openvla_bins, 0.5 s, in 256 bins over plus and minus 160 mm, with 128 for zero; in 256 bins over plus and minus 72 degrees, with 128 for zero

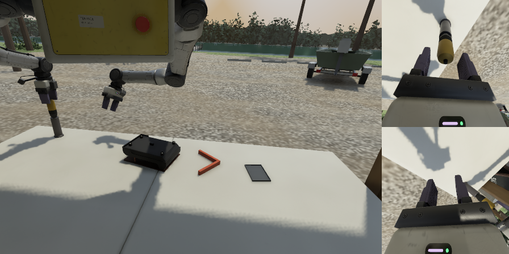R -436 -103 1087, -31 95 1, -53 -16 -84, 40. L -731 -143 1055, -3 91 41, -8 -41 91, 60. Base. Camera 1287, 3 -92 -40

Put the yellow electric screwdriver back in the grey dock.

128 128 128 128 128 128 109 129 95 114 128 128 128 162 128 128 128
